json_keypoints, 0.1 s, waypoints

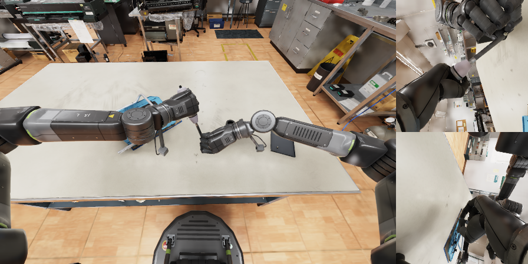R 432 -14 824, 49 63 -59, -79 61 0, 0, tips 18 40 106, 20 53 108, 7 44 64, -10 42 57, -22 41 52. L 533 37 936, 90 -3 -43, -7 97 -21, 0, tips 36 -63 103, 20 -36 70, 5 -34 70, -9 -31 65, -21 -29 64. Base. Camera 151 1 1263, 60 1 -80, 1 -100 0
{"right": {"points": [372.4, -90.3, 894.9, 439.5, -20.4, 823.5, 423.8, -8.1, 823.5], "thumb": [17.9, 40.0, 106.1], "index": [19.5, 52.7, 107.7], "middle": [6.6, 44.4, 64.4], "ring": [-10.0, 42.0, 57.5], "little": [-21.7, 41.2, 52.1]}, "left": {"points": [424.4, 40.9, 986.9, 532.3, 46.8, 933.8, 533.6, 27.4, 938.0], "thumb": [35.7, -63.3, 102.6], "index": [19.8, -35.7, 70.2], "middle": [5.5, -34.3, 69.9], "ring": [-8.8, -30.7, 65.5], "little": [-21.5, -29.4, 63.6]}, "base": [0.0, 0.0, 0.000]}

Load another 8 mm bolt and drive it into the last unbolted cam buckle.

{"right": {"points": [372.5, -89.8, 896.1, 439.8, -20.8, 824.0, 423.4, -8.0, 824.0], "thumb": [18.6, 43.0, 105.0], "index": [19.5, 49.5, 105.6], "middle": [6.6, 44.4, 64.3], "ring": [-10.1, 42.1, 57.2], "little": [-21.2, 40.7, 52.2]}, "left": {"points": [423.7, 39.8, 985.0, 531.2, 45.8, 931.1, 532.6, 26.3, 935.4], "thumb": [34.2, -64.9, 101.6], "index": [21.6, -45.8, 54.2], "middle": [5.4, -46.0, 58.9], "ring": [-10.2, -43.5, 54.2], "little": [-22.4, -41.2, 47.6]}, "base": [0.3, -0.7, 0.000]}
